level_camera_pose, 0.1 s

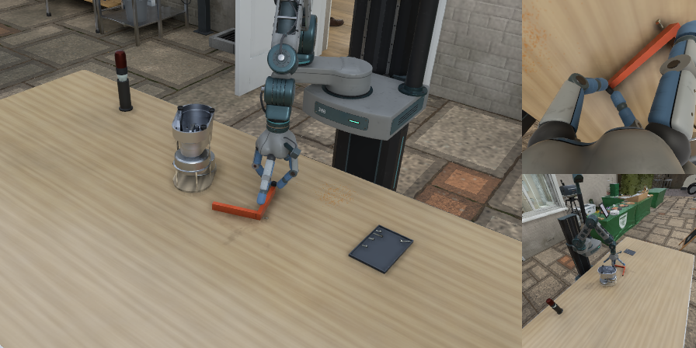R 62 853 1284, -1 100 -4, -95 0 31, 14, tips 0 -16 157, 121 0 141, 0 18 157, -122 0 140. Base. Camera 888, 2 54 84, 100 -3 0
R516713571499600496405500531014t500500500i500500500m500500500r500500500 B500500500

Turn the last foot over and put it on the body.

R515713570499600496405500531011t500501500m500498499
